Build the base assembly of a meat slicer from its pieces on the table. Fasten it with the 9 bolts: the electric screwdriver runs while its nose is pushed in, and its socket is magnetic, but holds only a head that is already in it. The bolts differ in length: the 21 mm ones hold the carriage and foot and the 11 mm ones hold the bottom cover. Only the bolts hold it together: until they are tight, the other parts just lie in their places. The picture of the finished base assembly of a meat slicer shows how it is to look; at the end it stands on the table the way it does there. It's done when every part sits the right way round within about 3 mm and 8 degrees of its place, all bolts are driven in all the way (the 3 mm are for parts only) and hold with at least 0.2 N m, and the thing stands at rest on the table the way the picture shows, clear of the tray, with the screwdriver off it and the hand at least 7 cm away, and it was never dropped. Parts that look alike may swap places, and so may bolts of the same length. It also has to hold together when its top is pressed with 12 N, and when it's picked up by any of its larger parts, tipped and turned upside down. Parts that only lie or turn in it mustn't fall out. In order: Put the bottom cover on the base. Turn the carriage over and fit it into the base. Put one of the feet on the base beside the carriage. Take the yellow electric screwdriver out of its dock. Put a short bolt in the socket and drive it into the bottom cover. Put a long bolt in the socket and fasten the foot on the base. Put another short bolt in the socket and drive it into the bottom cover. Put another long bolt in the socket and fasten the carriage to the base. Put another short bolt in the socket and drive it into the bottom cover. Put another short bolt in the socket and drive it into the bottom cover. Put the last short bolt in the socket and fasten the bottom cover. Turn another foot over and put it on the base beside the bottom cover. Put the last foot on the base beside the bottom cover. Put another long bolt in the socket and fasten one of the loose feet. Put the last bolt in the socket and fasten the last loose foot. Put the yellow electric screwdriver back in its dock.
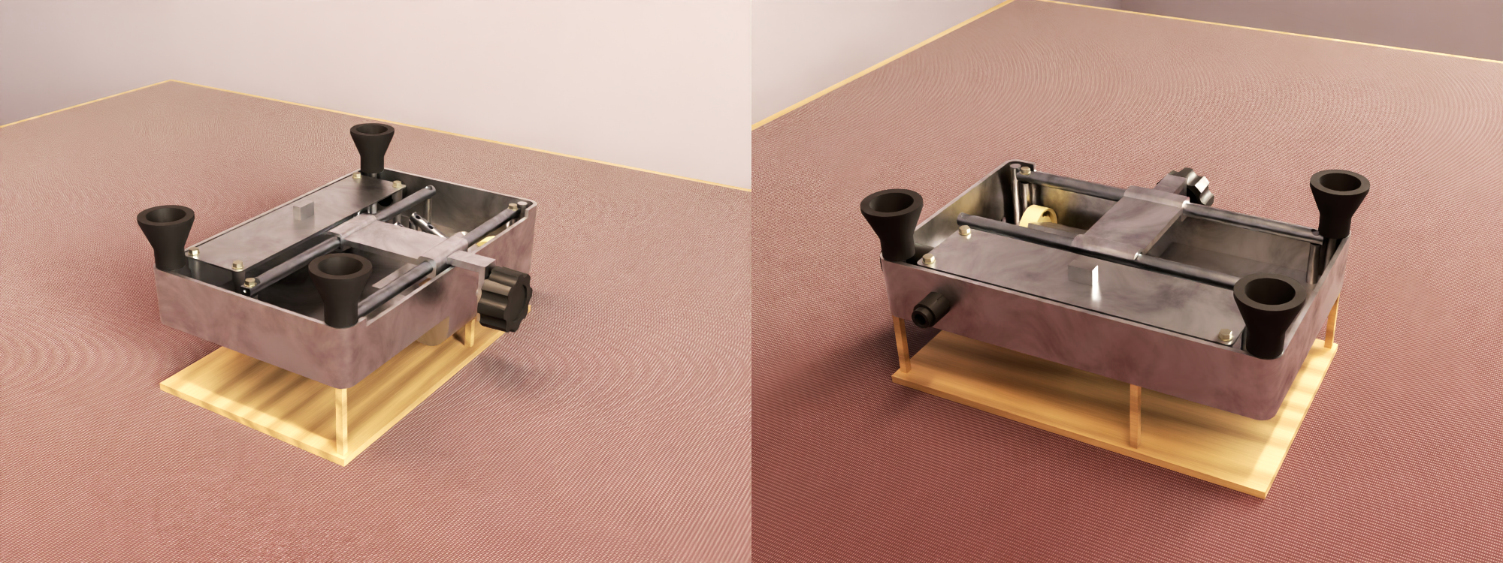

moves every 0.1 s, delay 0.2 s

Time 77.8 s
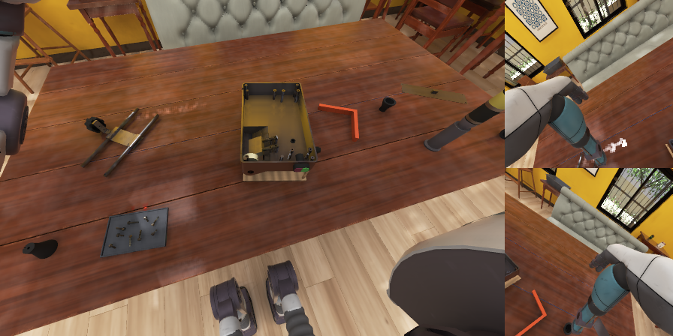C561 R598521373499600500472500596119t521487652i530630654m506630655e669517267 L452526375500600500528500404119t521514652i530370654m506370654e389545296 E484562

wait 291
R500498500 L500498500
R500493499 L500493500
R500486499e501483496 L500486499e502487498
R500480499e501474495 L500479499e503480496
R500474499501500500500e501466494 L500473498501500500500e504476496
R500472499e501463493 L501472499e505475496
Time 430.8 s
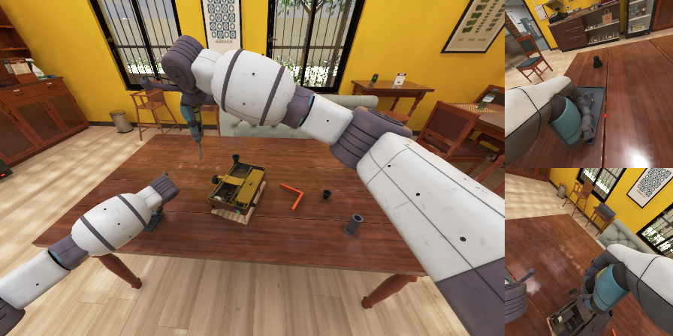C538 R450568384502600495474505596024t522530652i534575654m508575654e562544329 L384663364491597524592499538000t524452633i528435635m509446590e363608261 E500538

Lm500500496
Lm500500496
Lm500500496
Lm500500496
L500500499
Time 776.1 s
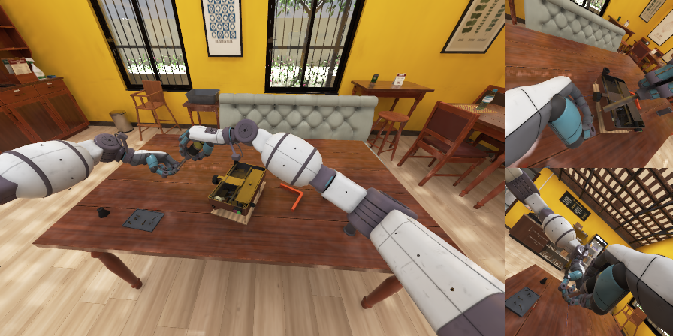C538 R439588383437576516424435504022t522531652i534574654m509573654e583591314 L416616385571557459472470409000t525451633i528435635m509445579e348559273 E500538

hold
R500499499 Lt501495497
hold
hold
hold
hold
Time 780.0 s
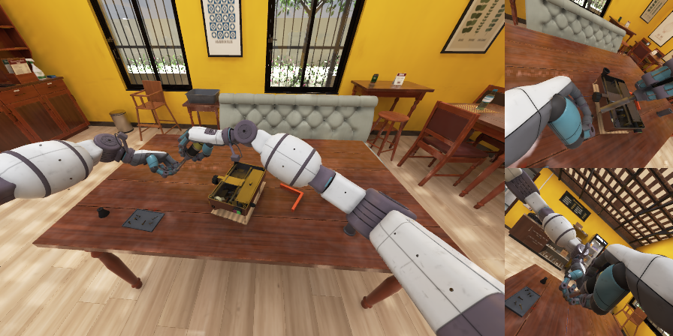C538 R438589383437576516424435504022t521531652i533574654m508573654e582592314 L416616384572557460472470409000t525451633i528435636m509445579e347559273 E500538

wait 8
R500499500500499500500
R500499500502498500500
R500499500504496499500
R501499499506494499500
R501499499507492499500
R501499500506493499500
R500499500504495499500
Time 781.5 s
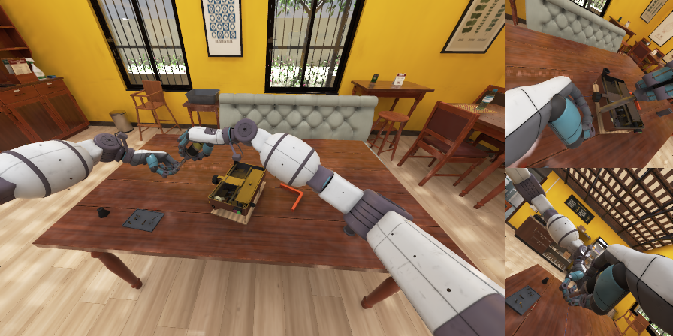C538 R438588383436575517424436495022t521531652i533574654m508573654e580594314 L416616384572557460472470409000t525451633i528435636m509445579e347559273 E500538

hold
hold
hold
hold
hold
hold
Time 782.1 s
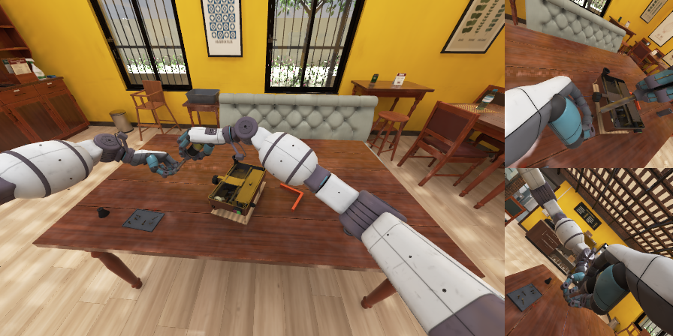C538 R438589383435574517424437487022t521531652i533574654m508573654e578594314 L416616384572557460472470409000t525451633i528435636m509445579e347559273 E500538

hold
hold
hold
hold
hold
hold
hold
hold
hold
hold
hold
Lt501496498
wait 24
Rt502521494
hold
hold
hold
hold
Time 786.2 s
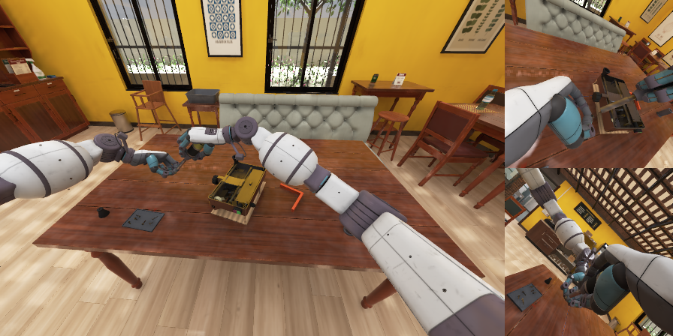C538 R438589383435574517424437487022t521531652i533574654m508573654e578594314 L416616384572557460472470409000t525451633i528435636m509445579e347559273 E500538

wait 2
R501500499501500501500
R502504498502499503500e502510495
R504509497503499506500
R505511497504499508500
R505511497504499509500
R505512497504499509500
R504513497504499509500
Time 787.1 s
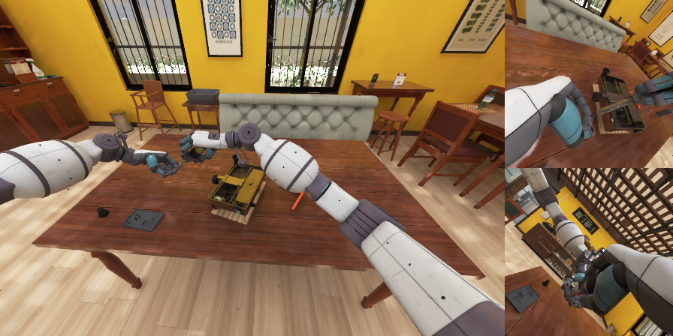C538 R439591382430568519429431484022t521531652i533574654m508573654e578601310 L416616384572557460472470409000t525451633i528435636m509445579e347559272 E500538

R503512497504499508500e494523484
R501509497503499506500 L500499500
R499505499
R497503499
R497501500501500499500
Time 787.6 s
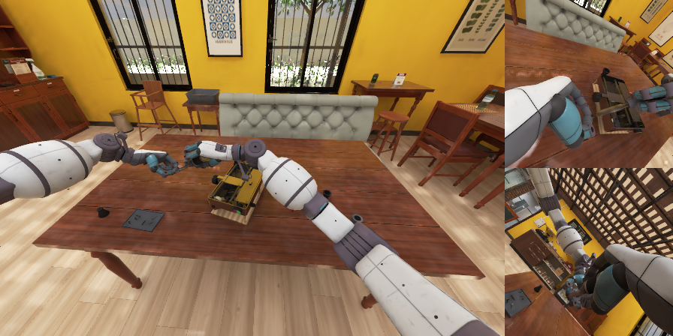C538 R441597381420556522440423478022t521531652i533574654m508573654e575614301 L416616384572557460472470409000t525451633i528435636m509445579e347559273 E500538

R498501500501499499500
R499499501502499499500
R499498501502499499500
R498496501502498497500
R496494502502496494500
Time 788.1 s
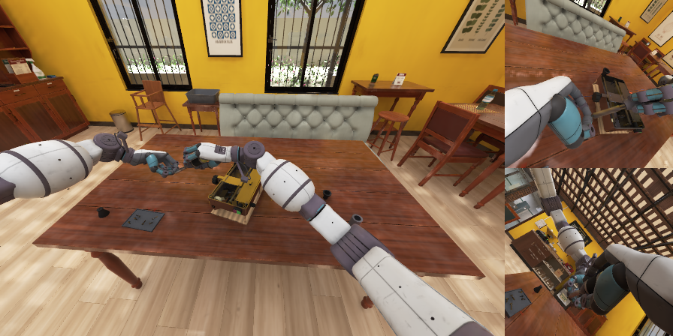C538 R440598381419555522441423475022t521531652i533574654m508573654e573615301 L416616384572557460472470409000t525451633i528435636m509445579e347559273 E500538

R494492503504493491500
R494492503504492489500
R496493502504493491500
R498495501500497495500
R500497501494503498500
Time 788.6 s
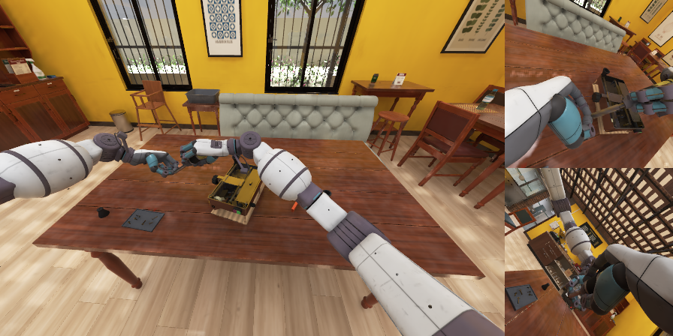C538 R437596382425564518435433464023t521531652i533574654m508573654e570604310 L416616384572557460472470409000t525451633i528435636m509445579e347559273 E500538

R501498500492506499500e509498499 Lt501495497
R502499499497503500500
R502499499502499500500
hold
hold
